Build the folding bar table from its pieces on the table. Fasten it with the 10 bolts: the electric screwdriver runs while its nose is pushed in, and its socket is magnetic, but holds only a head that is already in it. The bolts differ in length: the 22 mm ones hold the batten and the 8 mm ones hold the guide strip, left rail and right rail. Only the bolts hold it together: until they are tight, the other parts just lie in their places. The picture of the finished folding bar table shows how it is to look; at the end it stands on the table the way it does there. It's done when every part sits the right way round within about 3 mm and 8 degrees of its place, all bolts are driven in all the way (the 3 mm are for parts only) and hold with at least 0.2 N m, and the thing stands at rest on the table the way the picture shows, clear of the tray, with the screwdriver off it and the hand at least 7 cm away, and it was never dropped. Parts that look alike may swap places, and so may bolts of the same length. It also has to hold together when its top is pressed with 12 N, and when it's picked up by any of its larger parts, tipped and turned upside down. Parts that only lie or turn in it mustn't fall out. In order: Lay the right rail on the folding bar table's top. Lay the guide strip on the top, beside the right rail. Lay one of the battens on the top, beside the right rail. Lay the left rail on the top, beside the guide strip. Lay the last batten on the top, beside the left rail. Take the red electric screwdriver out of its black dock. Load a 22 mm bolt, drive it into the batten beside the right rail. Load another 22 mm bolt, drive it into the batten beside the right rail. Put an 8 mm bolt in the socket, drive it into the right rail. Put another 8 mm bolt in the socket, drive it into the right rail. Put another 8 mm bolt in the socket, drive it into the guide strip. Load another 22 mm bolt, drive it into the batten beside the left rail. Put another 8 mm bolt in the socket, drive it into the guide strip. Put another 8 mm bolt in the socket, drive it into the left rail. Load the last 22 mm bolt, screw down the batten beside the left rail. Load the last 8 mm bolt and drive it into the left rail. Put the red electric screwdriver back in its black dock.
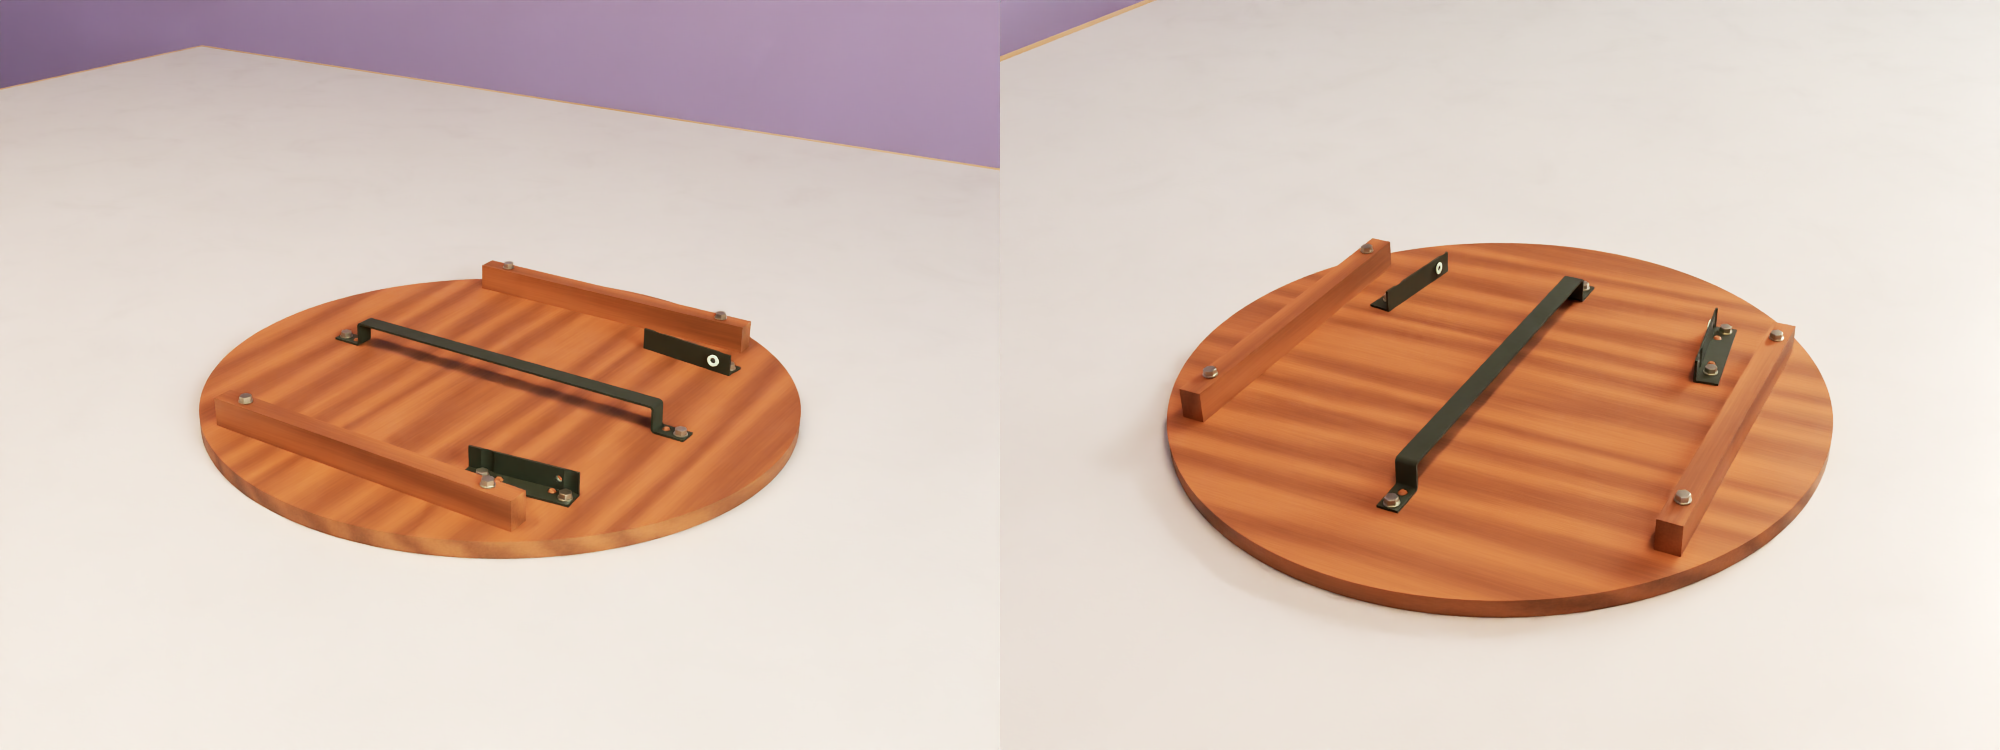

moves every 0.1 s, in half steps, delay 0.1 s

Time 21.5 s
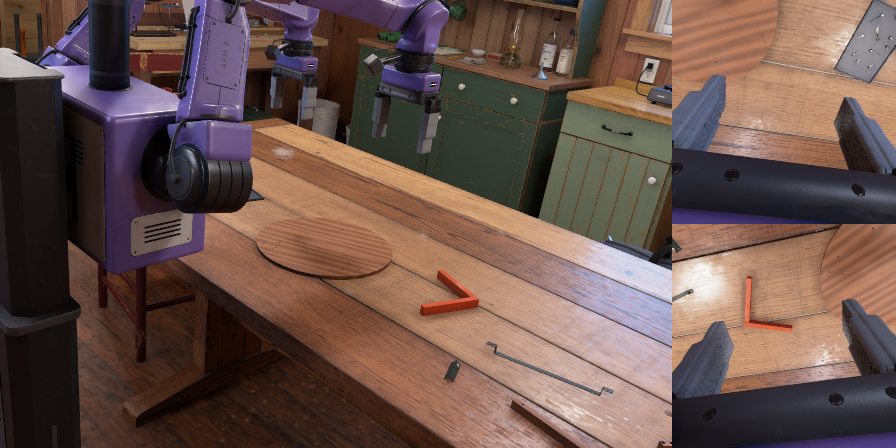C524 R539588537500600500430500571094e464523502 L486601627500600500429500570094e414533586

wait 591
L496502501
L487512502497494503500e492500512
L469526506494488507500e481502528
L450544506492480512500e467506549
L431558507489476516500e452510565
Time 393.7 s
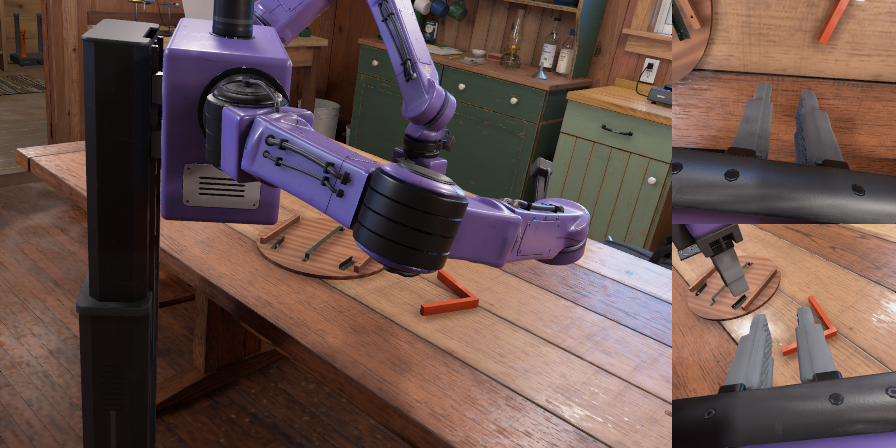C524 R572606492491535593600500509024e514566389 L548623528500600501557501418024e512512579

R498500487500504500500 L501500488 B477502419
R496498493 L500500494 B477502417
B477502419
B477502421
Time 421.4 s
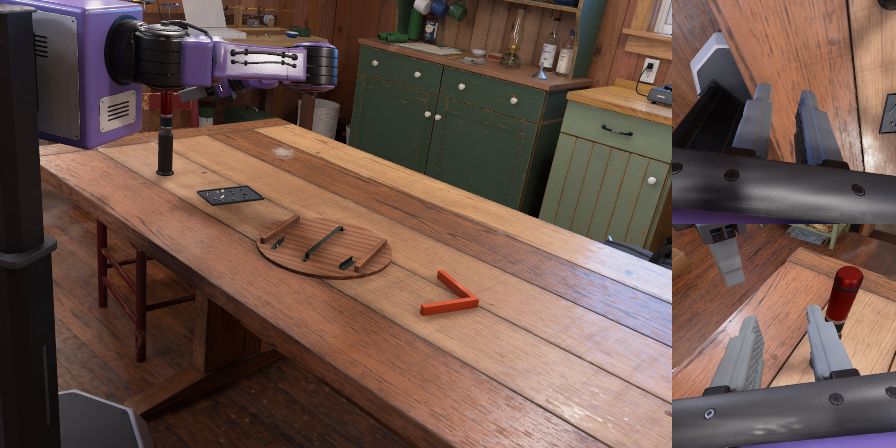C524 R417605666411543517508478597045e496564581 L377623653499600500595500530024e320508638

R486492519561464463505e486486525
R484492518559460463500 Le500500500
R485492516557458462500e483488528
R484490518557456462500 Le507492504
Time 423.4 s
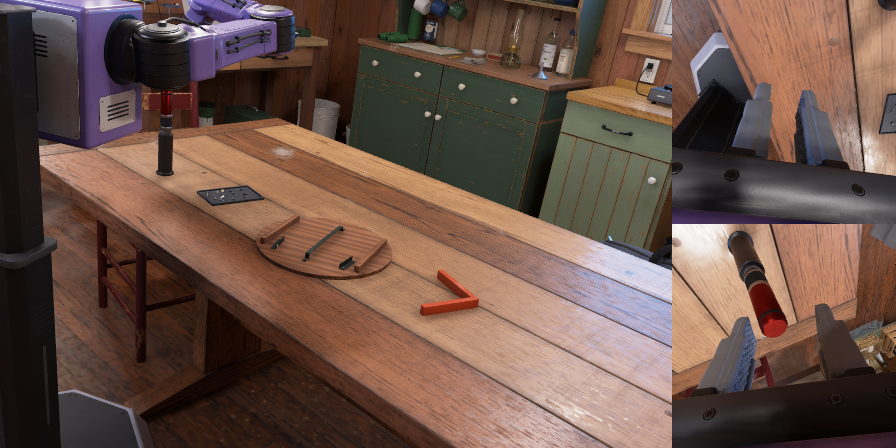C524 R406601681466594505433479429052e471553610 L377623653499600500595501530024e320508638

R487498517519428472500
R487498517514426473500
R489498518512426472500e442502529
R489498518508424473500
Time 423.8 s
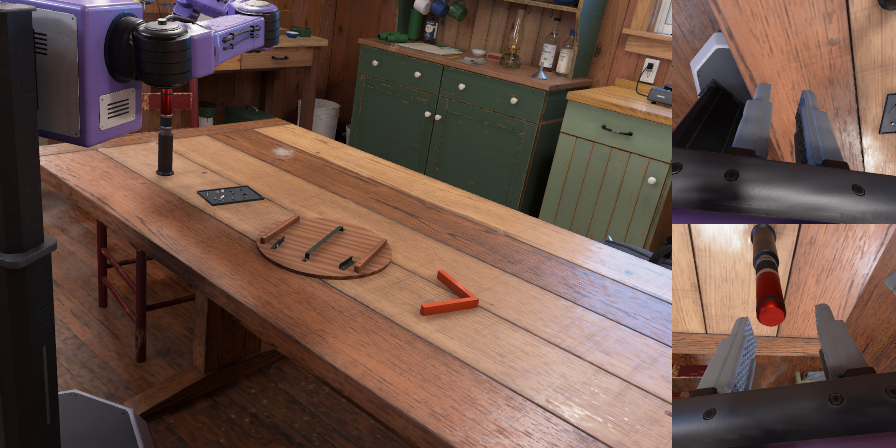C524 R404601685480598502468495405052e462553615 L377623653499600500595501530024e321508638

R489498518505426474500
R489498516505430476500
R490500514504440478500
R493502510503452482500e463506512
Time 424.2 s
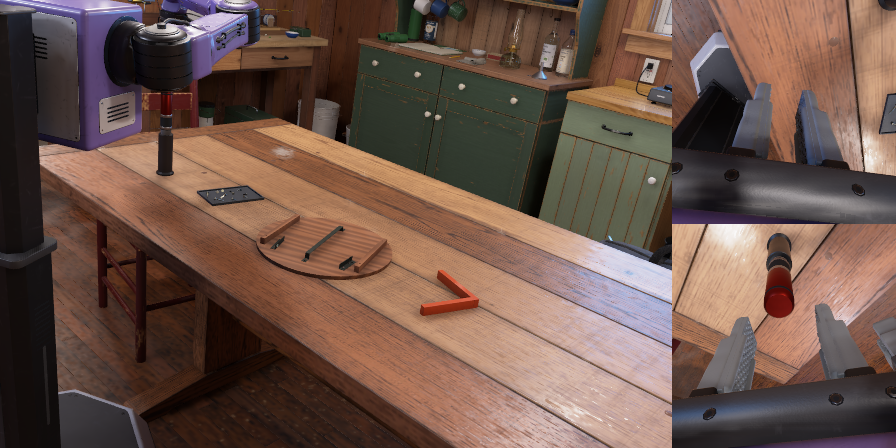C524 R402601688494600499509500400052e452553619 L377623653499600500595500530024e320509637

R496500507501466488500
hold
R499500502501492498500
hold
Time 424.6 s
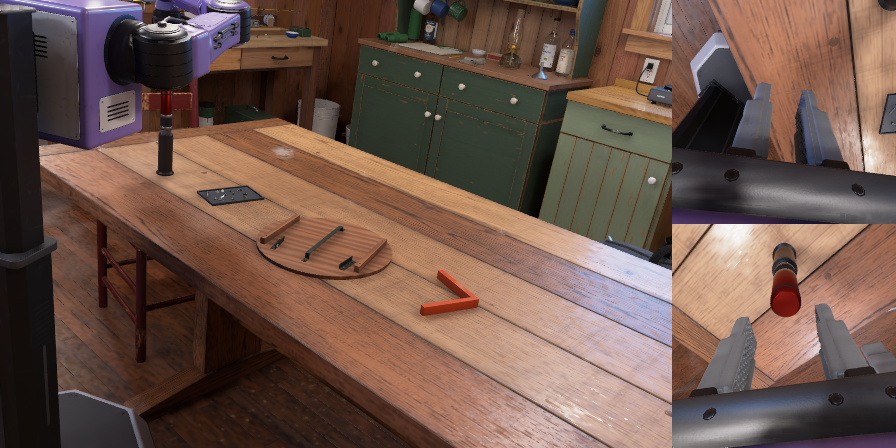C524 R401601689500600499524499403052e449554620 L377623653499600500595500530024e320508638

hold
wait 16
R500502500
R502518499
R503538497
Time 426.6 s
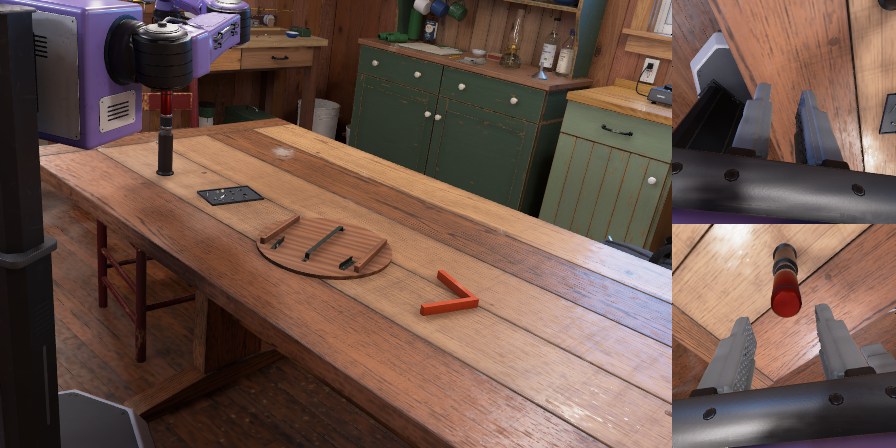C524 R401601689500600500525500403052e449554620 L377623653499600500595500530024e320508638

R505558497
R504570499
R502576499e508542500
R502576499501500498500
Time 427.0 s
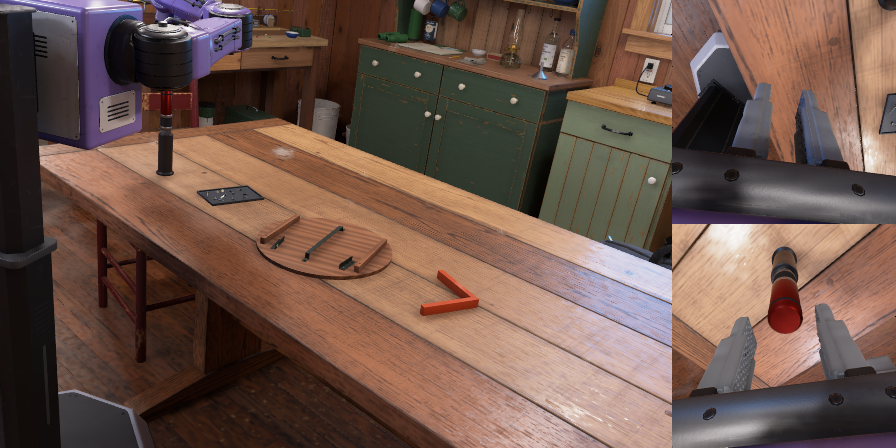C524 R402611688500600499525499403052e450559620 L377623653499600500595500530024e320508638

R501576498
R501574498
R501566498e502538499
R501552498 Le500500500
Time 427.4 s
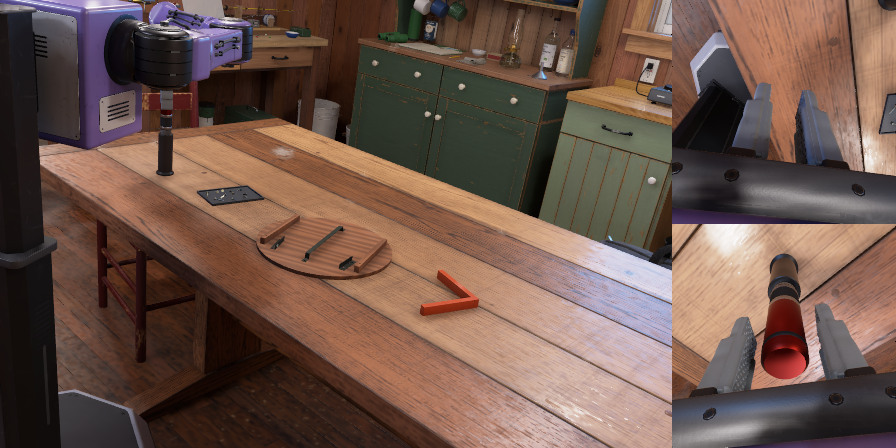C524 R402624688501600499525499403052e451566620 L377623653499600500595500530024e320509638

R501532498e502522499
Le507492504
hold
hold
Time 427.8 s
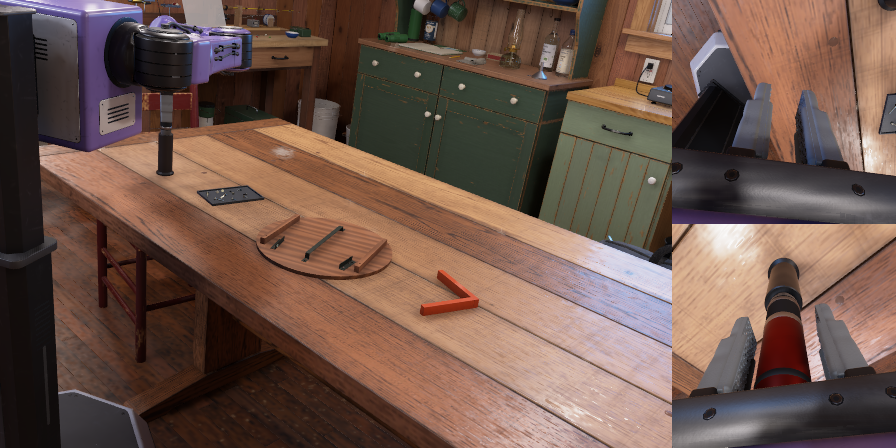C524 R402630688501600500525500403052e451568620 L377623653499600500595500530024e320508638

hold
R500500500500500500460
R500500500500500500460
R500500500500500500466
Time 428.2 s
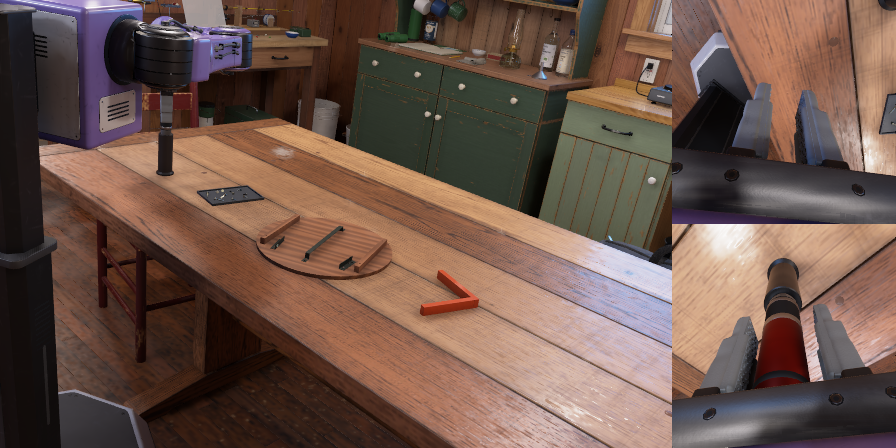C524 R402629688501600500525500403031e451568620 L377623653499600500595501530024e320508638

hold
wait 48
R501492498
R501476498e502496499
R502450499
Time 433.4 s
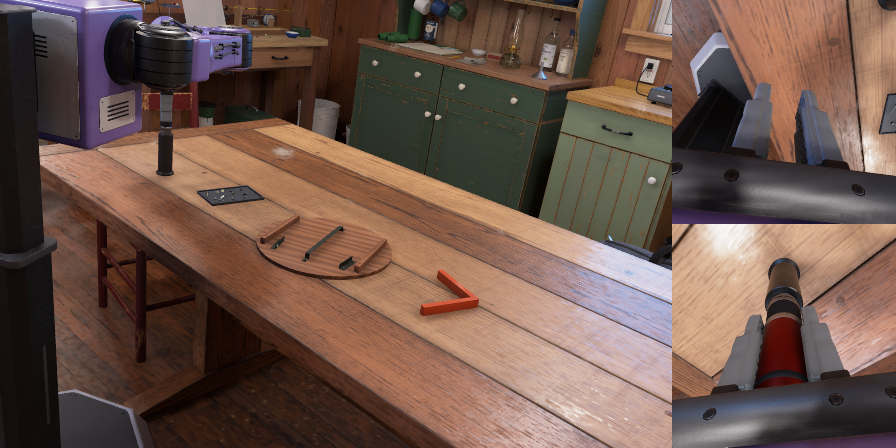C524 R402629688501600500525500403031e451567620 L377624653499600500595500530024e320508638

R502424501
R502410501
R502402501e501454498
R502400501
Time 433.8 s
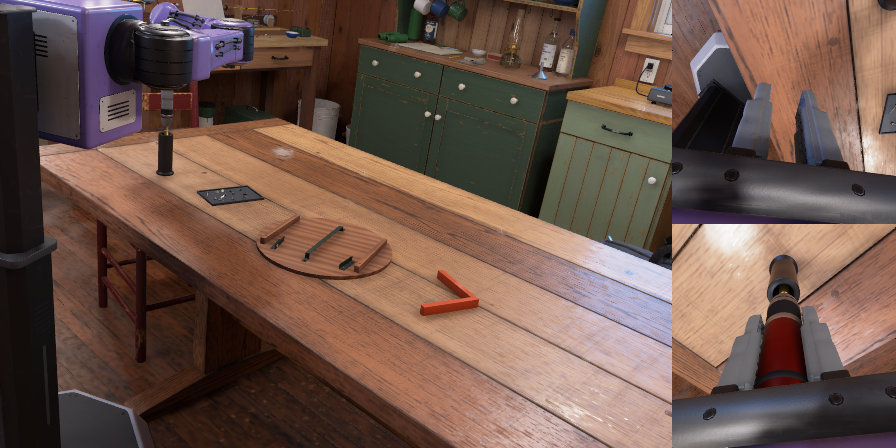C524 R403617688501600500525500403031e451561620 L377623653499600500595500530024e320508638

R500398500
R498402499
R498408499
R498418499e487464496
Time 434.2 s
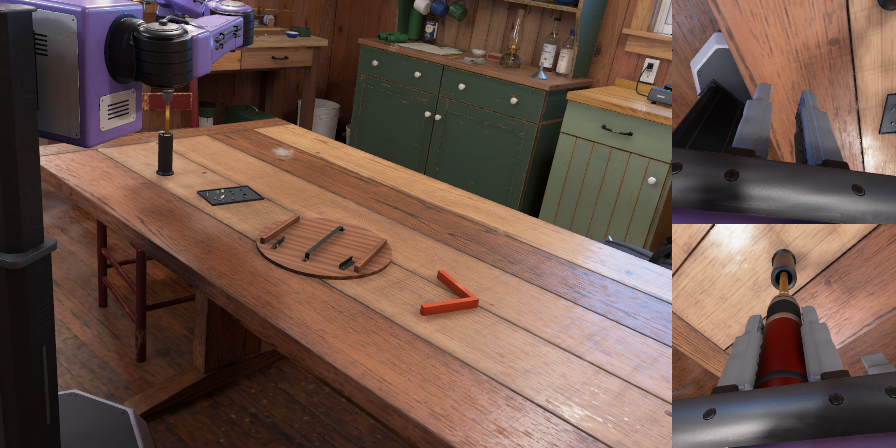C524 R403600688501600500525500403031e450552620 L377623653499600500595501530024e321508638

R498436499
R498454499
hold
hold
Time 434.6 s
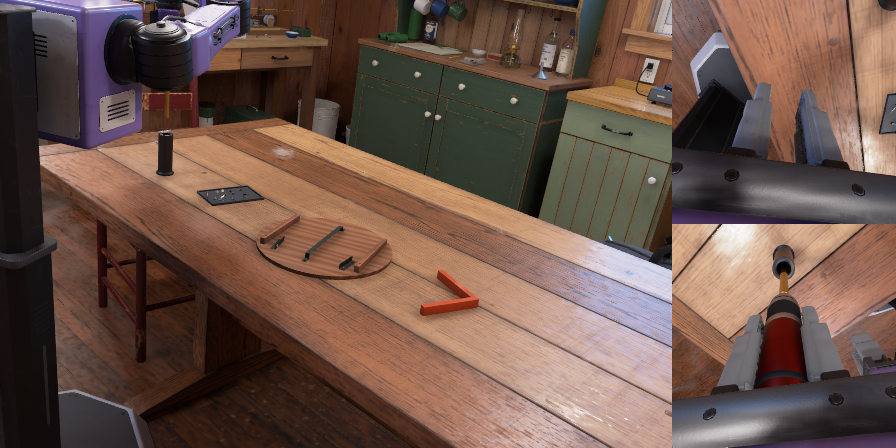C524 R402590688501600500525499403031e448548619 L377623653499600500595501530024e320508638

hold
hold
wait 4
B500500498
R509496496500502500500 L507500498500502500500 B500500489
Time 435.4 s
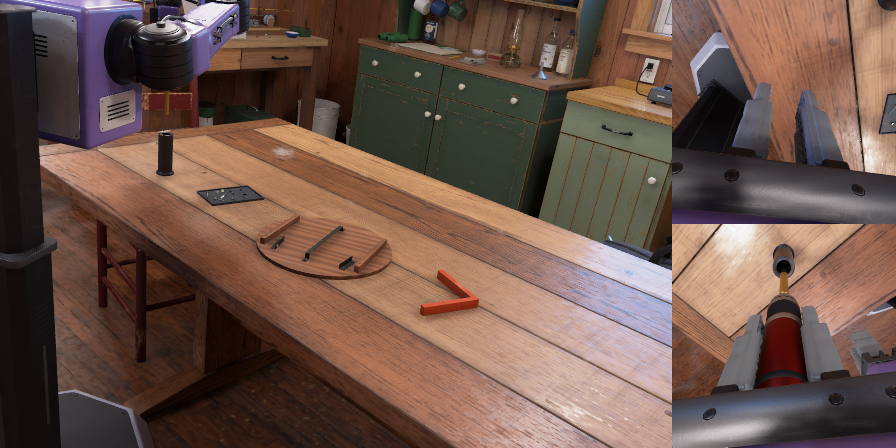C524 R403590688501600500524499403031e448548619 L377623653499600500595500530024e321508638

R525496493500506500500 L518500497500506500500 B500500475
R546496484502510501500 L535500494500510500500 B500500461
R562498479501512502500 L546500491500512500500 B500500449
R567498471499514502500 L551498488500514500500 B500500439
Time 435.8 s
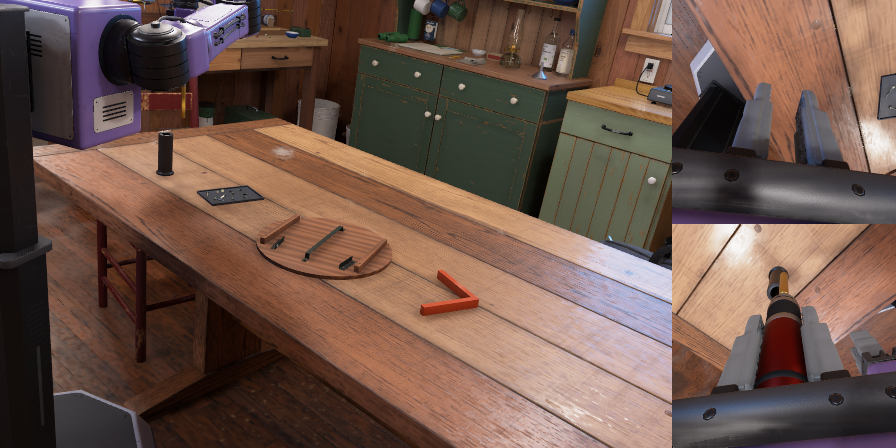C524 R422589681501600500509500400031e461547607 L391624650500600500599500516024e333509643

R558498471499512502500e552502473 L546498486500512500500 B500500432
R546498472498510499500 L536498485500512500500 B500500428
R532498476498508499500 L525498486 B500500426
R518498482 L514500489500506500500 B500500428
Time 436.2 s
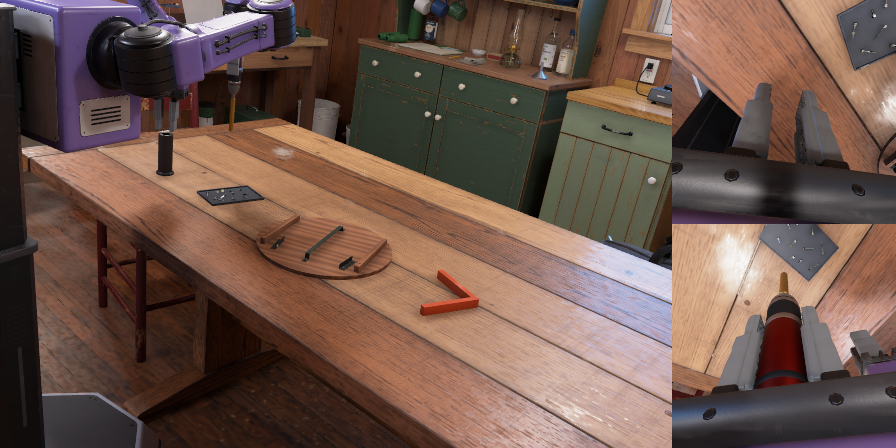C524 R456590660500600500482500402031e476547580 L418623640499600500599501487024e357511647

R506496493500502500500 L506500495 B500500433
R493496504 L493500502501498498500 B500500440
R480496517501496498500 L485500510501494498500 B500500450
R470498531501492498500 L476498518501492498500 B500500463
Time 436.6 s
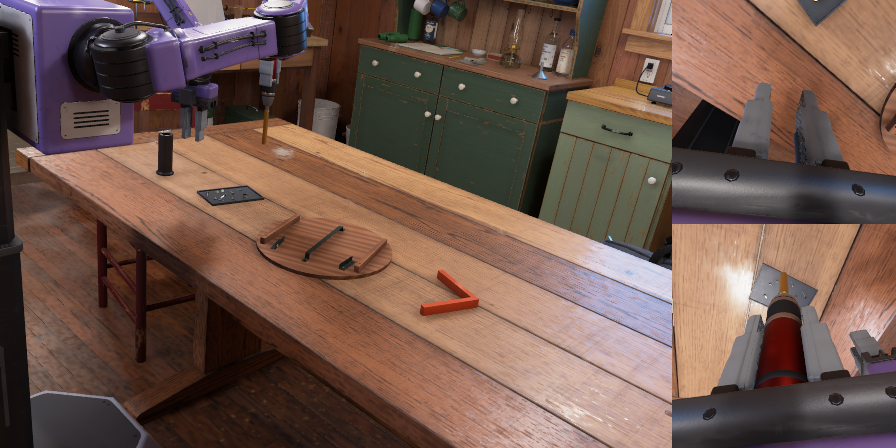C524 R474590642500600500463500407031e479547560 L433624628500600500595501469024e374511647

R463498541501488498500 L467498526500490500500 B500500476
R456498552500486500500e463506550 L461500532500486500500
R453498553500486500500 L461500534500486500500
R455498547500488500500 L464500529500488500500
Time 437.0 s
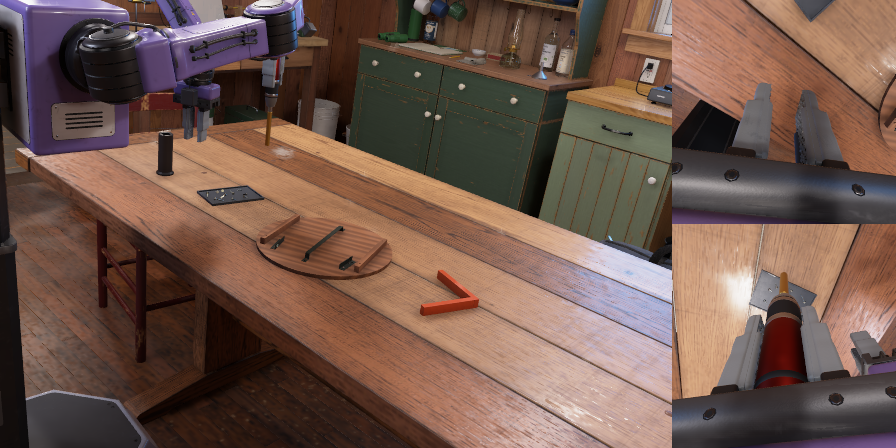C524 R471590645500600499466499406031e474547563 L430624630500600500596500472024e374509649

R468498532500492500500 L475498520500492500500
R483498516500494500500 L485500508500494500500
hold
R500498500 L498500499
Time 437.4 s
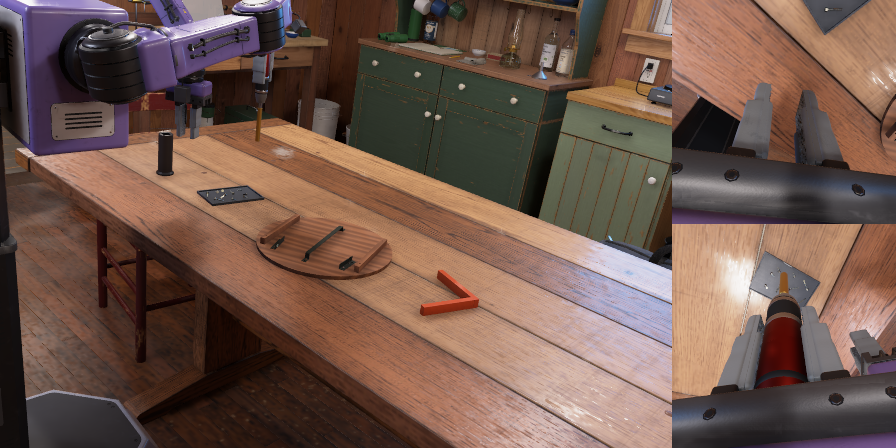C524 R467590650500600499471499404031e470548567 L427623633500600500597500476024e371508649

hold
hold
hold
hold
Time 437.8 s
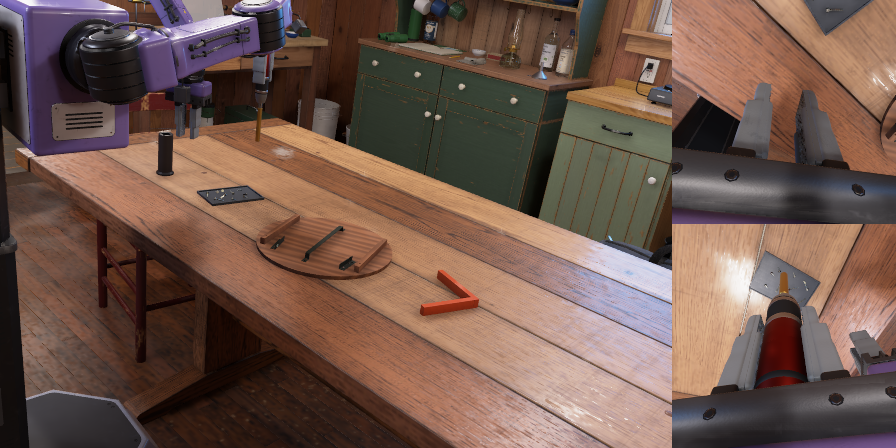C524 R467590650500600499471499404031e470548567 L427623633500600500597500477024e370508649

hold
hold
hold
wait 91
R499498498 L502500501500500500491
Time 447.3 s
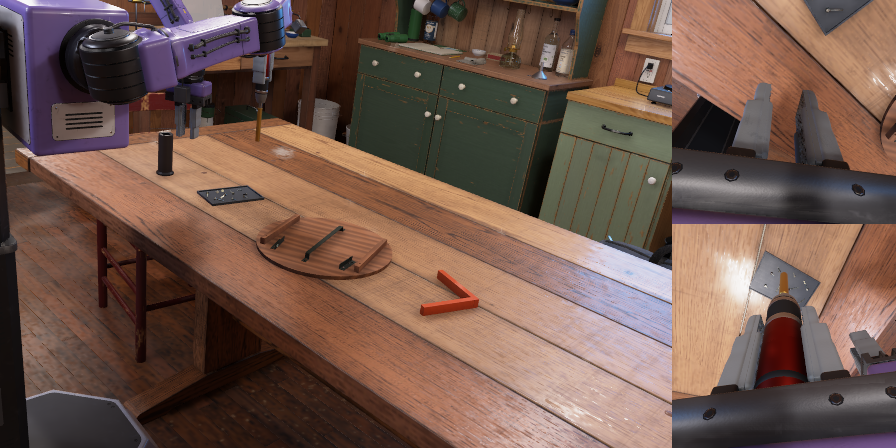C524 R467590650500600499471499404031e470548567 L427623633500600500597500477024e371508649

R499498481500490500500 L512512510496500501500
R499498460500480500500 L527528522491500502492
R501500434500464500500 L545552538487500502500
R503504411499452502500 L559572548484498504500
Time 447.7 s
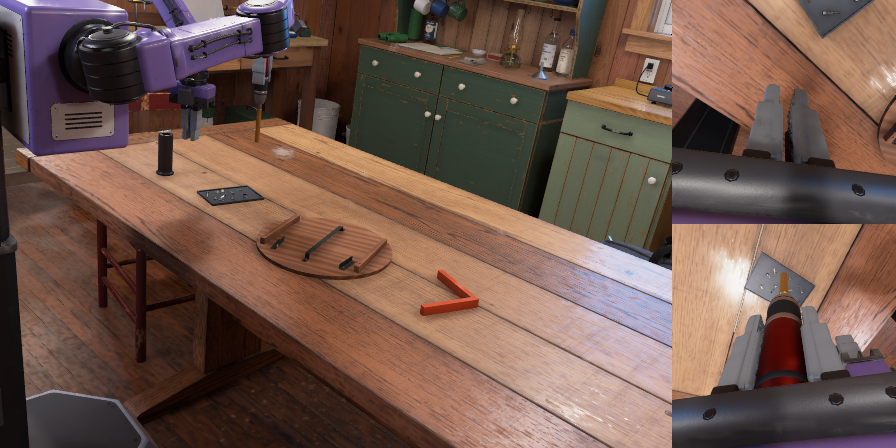C524 R467590644501600500480500402031e475548562 L431627636499600496597500476010e374513654

R503512397499446502500e564524410 L563586554482498505500
R502518392499444502500 L563594554482498503500
R500526400498448499500 L558598550482500503500
R499528412498454499500 L553600547485500502500
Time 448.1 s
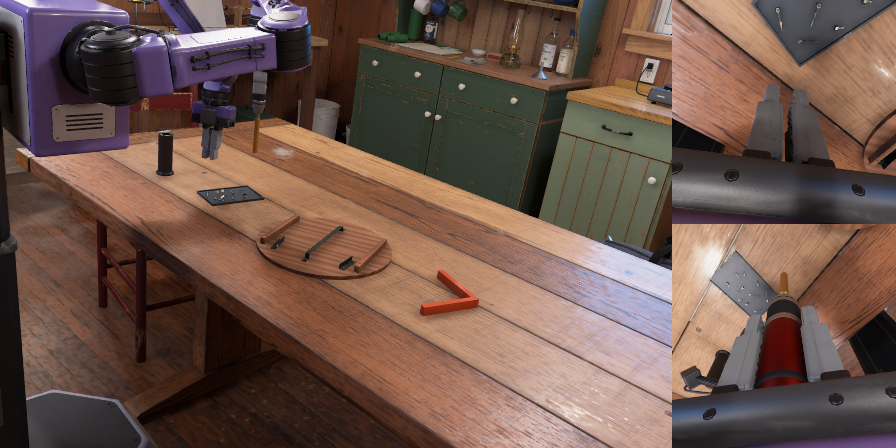C524 R468593627500600501512500401031e485552546 L441643645496599485597501477010e382532663

R497524430498464499500 L539596536489500501500
R498518449499474502500 L528590527494500500500
R498510470499484502500 L515576513
L507560504
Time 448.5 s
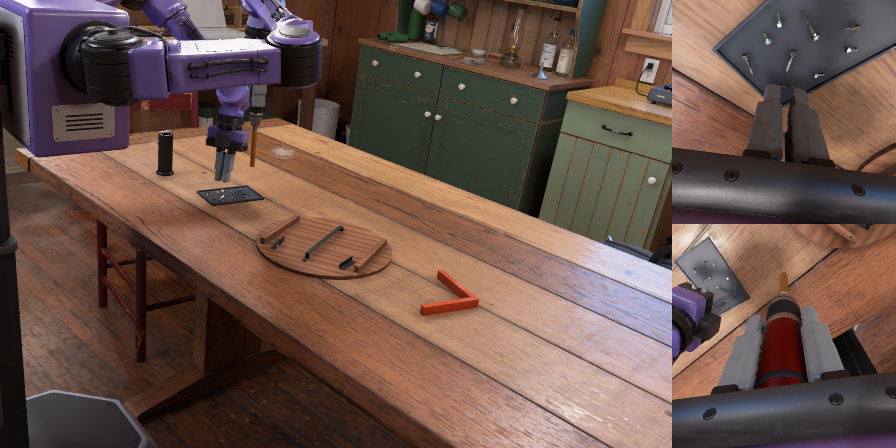C524 R467597618500600500529500404031e489556538 L447658651494598480597501477010e388548666

L502536501
L500518500
hold
hold
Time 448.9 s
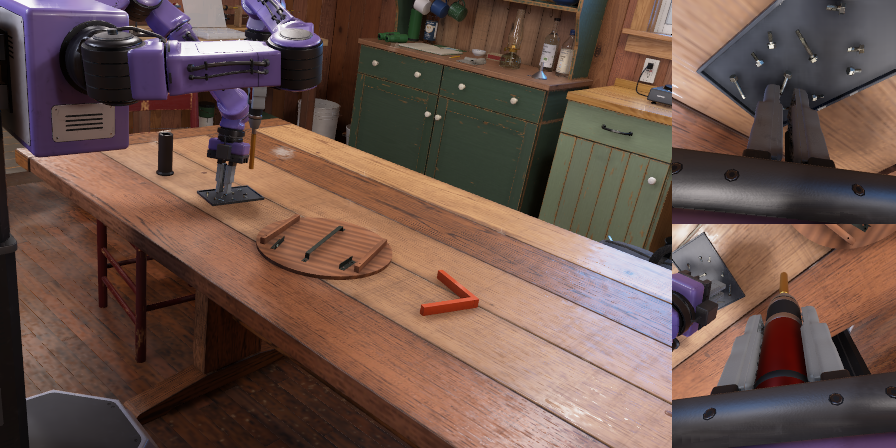C524 R467597617500600500530500405031e489556537 L447663651495598480597500477010e389552666

hold
hold
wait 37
L498502499500506500500
L496504501500512500500
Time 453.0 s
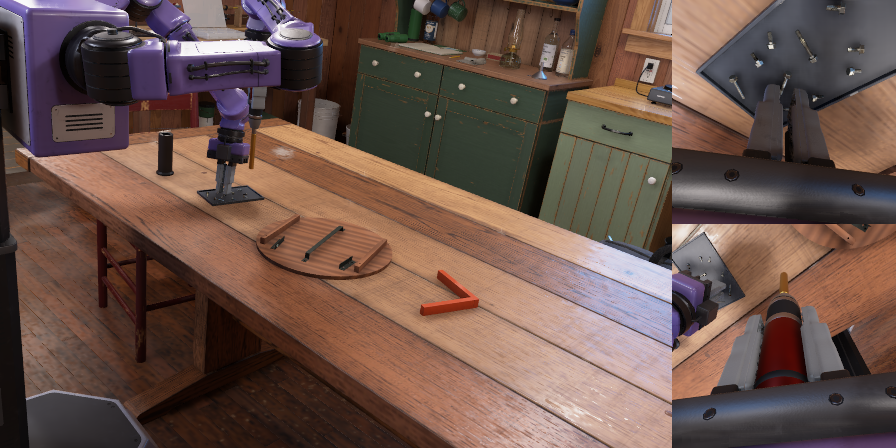C524 R467597617500600500530500405031e489556537 L447663651495598480597500476010e389552666

L496508501500514500500
L498510501500512500500
L498512499
L500512500
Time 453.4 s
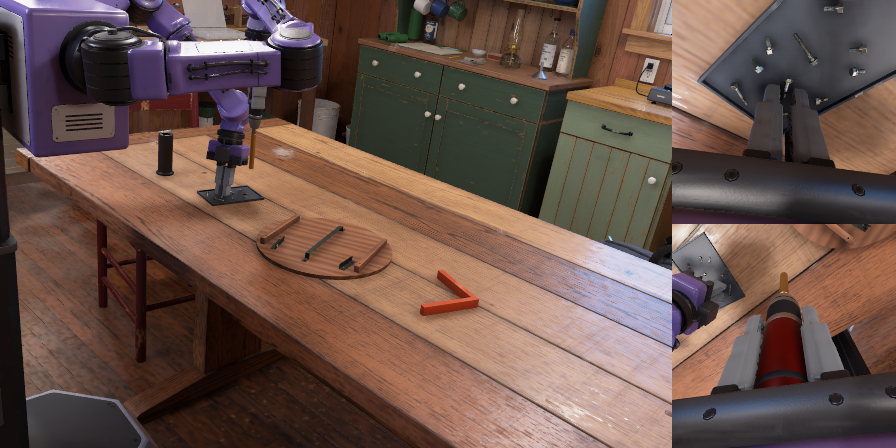C524 R467597617500600500530500405031e489556537 L447665651493598480595500469010e390553666

hold
L500504500
hold
hold
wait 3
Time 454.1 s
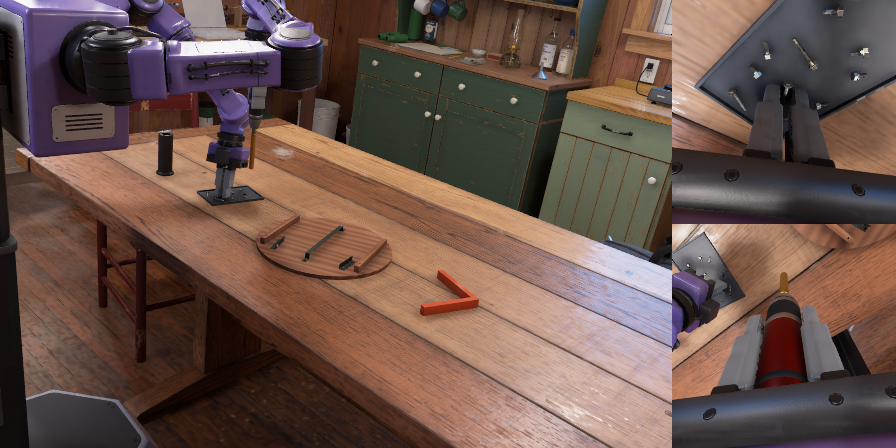C524 R467597617500600500530500405031e489556537 L447666651493598481595500469010e390554666

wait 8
L500500500500500500497
hold
L500500500500500500497
hold
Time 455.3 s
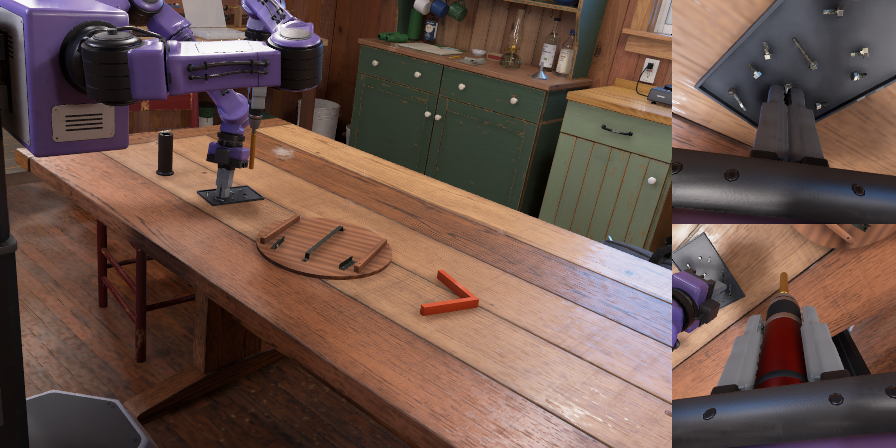C524 R467597617500600500530500405031e489556537 L447666651493598481595500469002e390554666

hold
hold
hold
L498500499500500500509
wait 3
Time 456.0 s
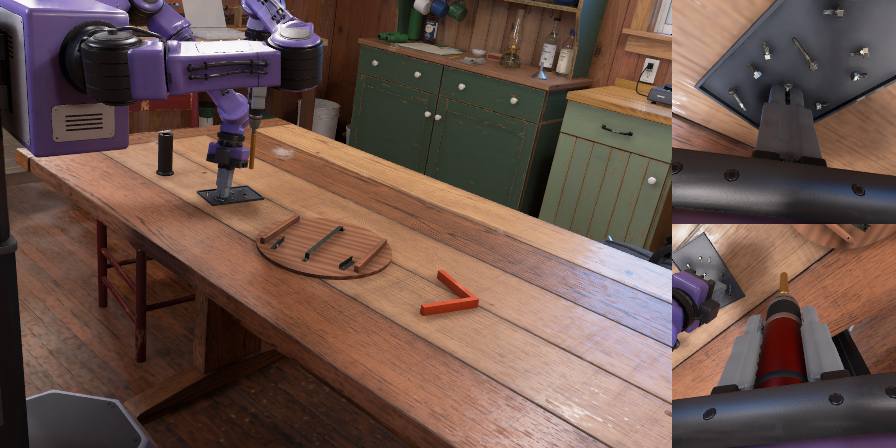C524 R467597617500600500530500405031e489556537 L447666651493598481595500469002e390554666

hold
hold
hold
hold
hold
hold
hold
hold
L500500500500500500505
hold
hold
hold
hold
L500500500500500500505
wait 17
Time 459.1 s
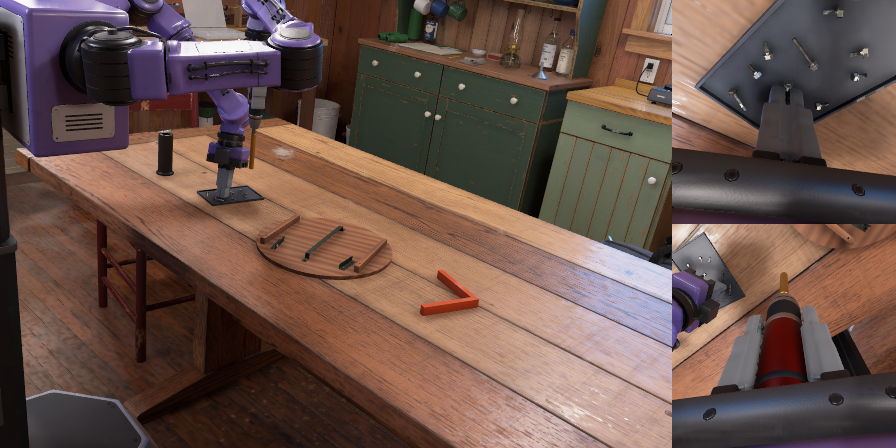C524 R467597617500600500530500405031e489556537 L447666651493598480595500469002e390554666

hold
hold
hold
hold
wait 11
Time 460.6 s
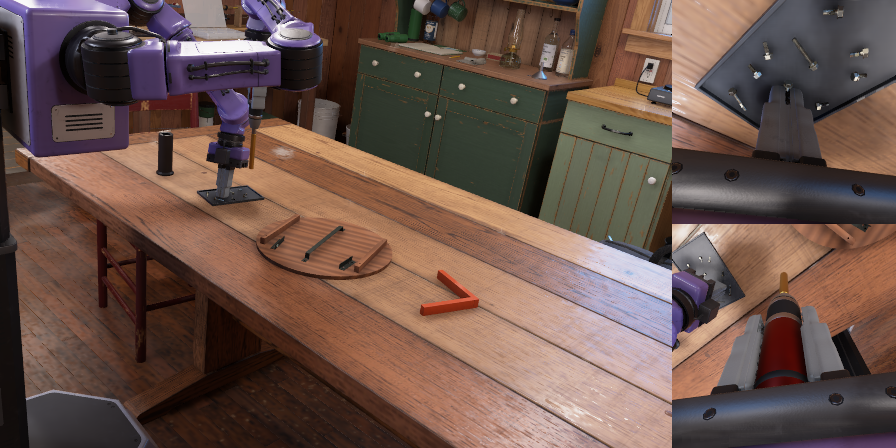C524 R467597617500600500530500405031e489556537 L447666651493598480595500469002e390554666

hold
hold
hold
hold
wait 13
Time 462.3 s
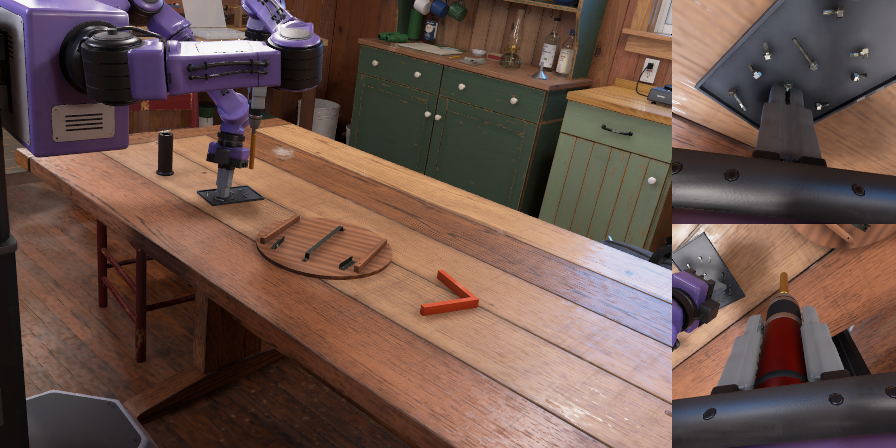C524 R467597617500600500530500405031e489556537 L447666651493598480595500469002e390554666

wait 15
R501496498 L498496499
R505490491508494502500e507514483 L499476498
R509482484515486504500 L499456498496494499500
R514472473526476510500 L503448490489474501500
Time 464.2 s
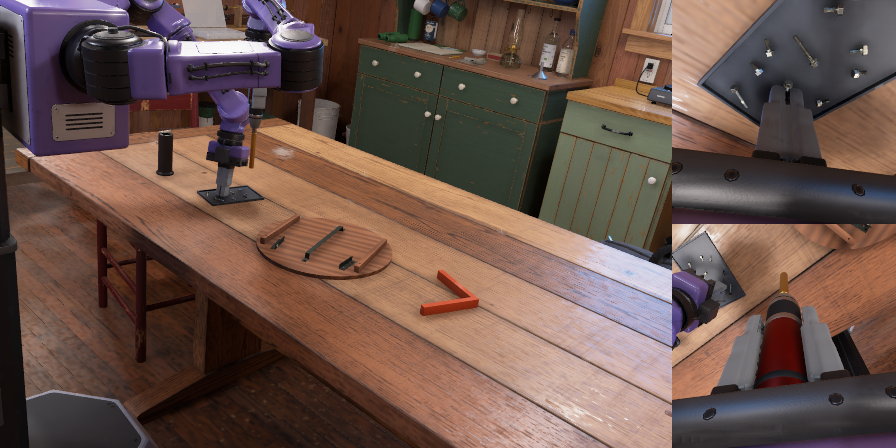C524 R468596616499600504533504406031e490558535 L447663651494598480595500470002e389551666

R516464465534468512500 L507454483482452503500
R519462462538464511500 L510464480476438505500
R522464461541464510500 L512470479473432507500
R522468459543464508500e497556401 L512474479471430508500
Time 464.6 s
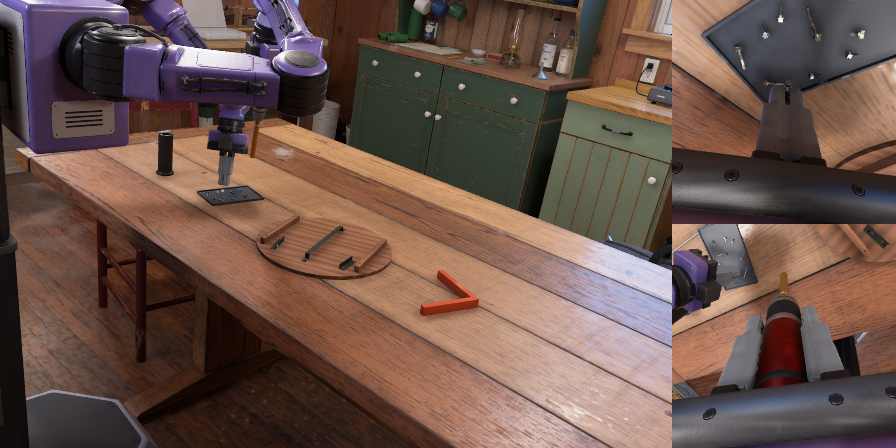C524 R471590610490597524550526417031e492565519 L448656648500595467600501501002e385548669

R524472459544464507500 L512474479468430511500
R521476462540468505500e486536406 L512474479467430513500
R518480468535472502500e483514414 L512474481466432517500
R514484475529480500500 L512476481463434518500
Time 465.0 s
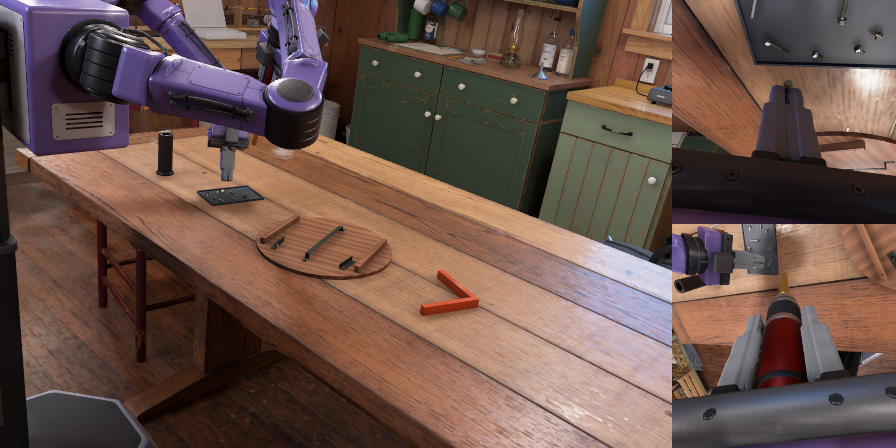C524 R475586604480588544563546437031e490572503 L451652645510587452590512541002e381549672

R509488482521486500500e487498446 L511478482461436520500
R507492492513492500500 L511476482460438524500
L511474482459440526500
R501498498 L512476481456444529500
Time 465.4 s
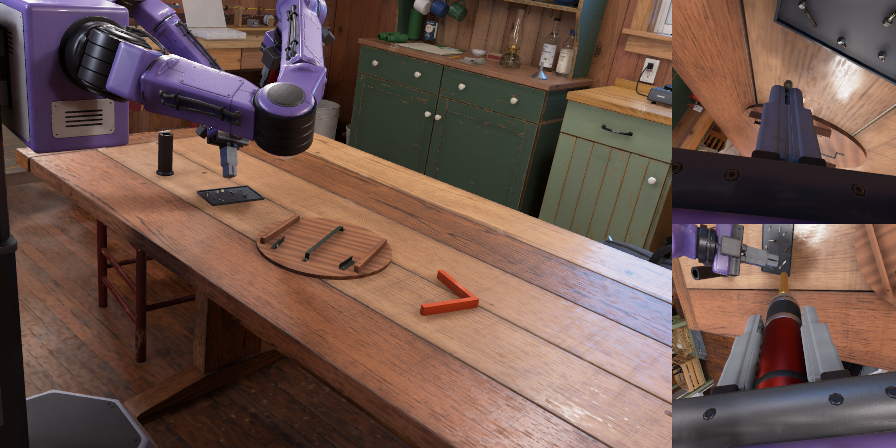C524 R476584602477583551567551446031e488572497 L453648642520577439567535566002e378551675

L512476481456446531500
L512476481453448532500
R498498499 L512476481453450534500
L512476481450452535500
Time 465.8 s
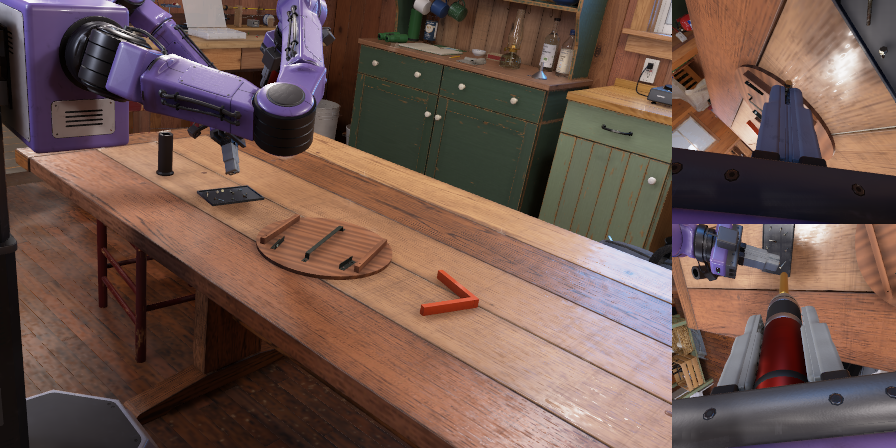C524 R476584601477583551567551446031e488572496 L455644638528563427535564569002e375555677

L511476482450456537500
L511476484449458539500
L511476484446462541500
L509478484446466543500
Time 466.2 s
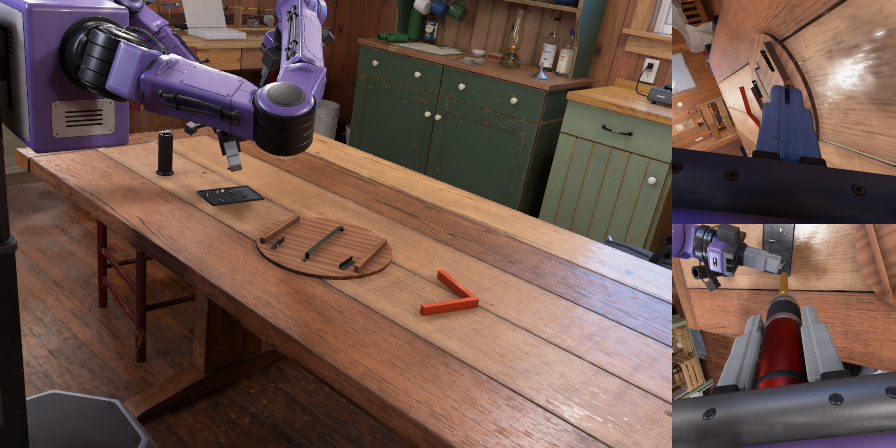C524 R476584602477583551567551446031e488572496 L457640635535547419501586550002e374559678

L507478483445468545500
L507478483443472544500
L509478484443474546500
L509480484443478546500
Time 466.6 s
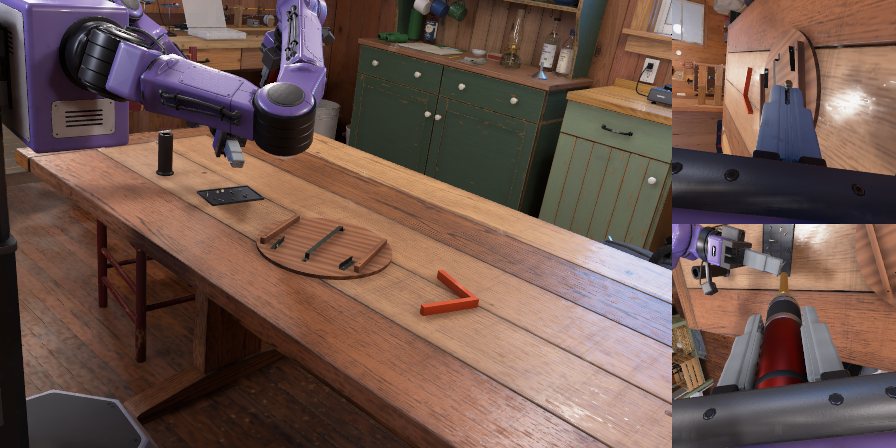C524 R476584602477583551567551446031e488572496 L458636632540529413470594518002e374564678

L509480484442482548500
L508478486440486547500
L508478486440488547500
L508478486440492549500
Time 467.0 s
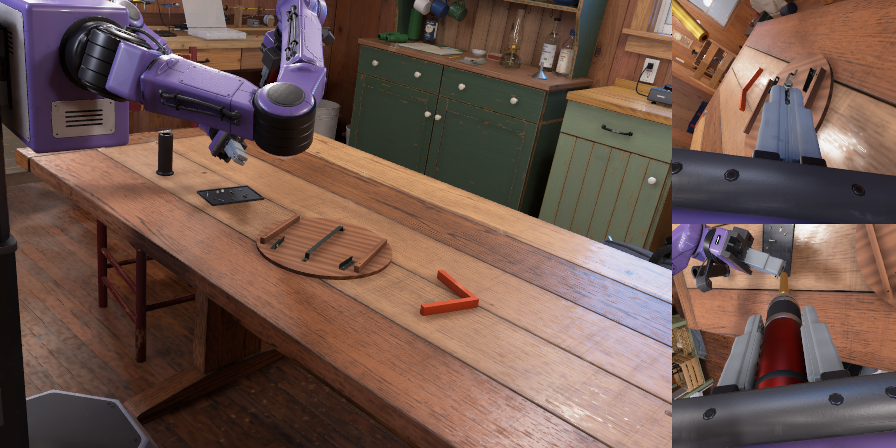C524 R476584602477583551567551446031e488572496 L460633630543510410445581483002e374570677

L508478486440496549500
L508480486440500549500
L508480486440502547500
L508482488440506547500
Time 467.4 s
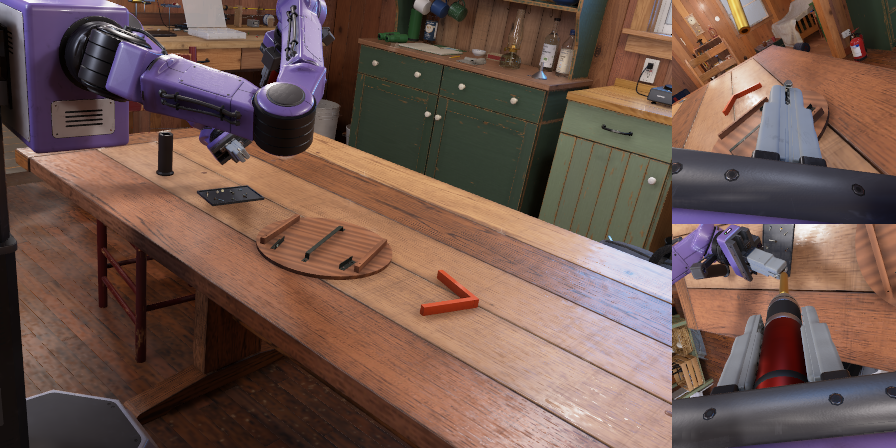C524 R476584602477583551567551446031e488572496 L461629627544490411425551458002e376577675

L508480488440508547500
L505484489443510544500
L505484491450510537500
L504490493460510530500
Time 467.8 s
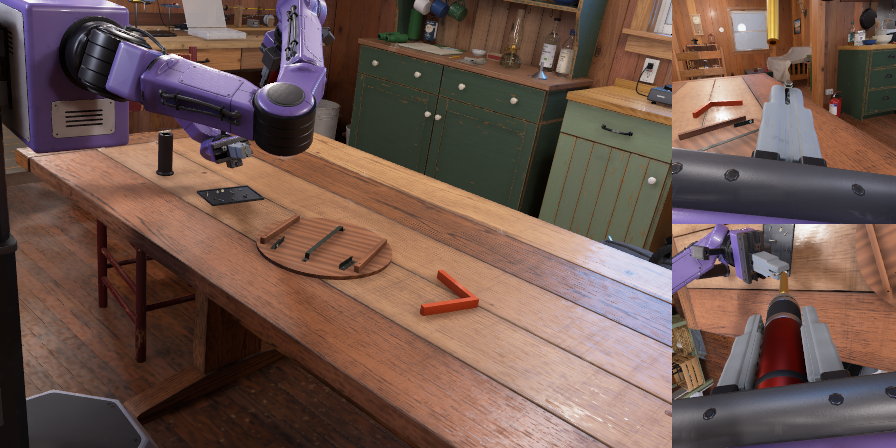C524 R476584602477583551567551446031e488572496 L462626625544472415414514451002e377584673

L504492495471508521500
L503494497484504512500
hold
L500498500
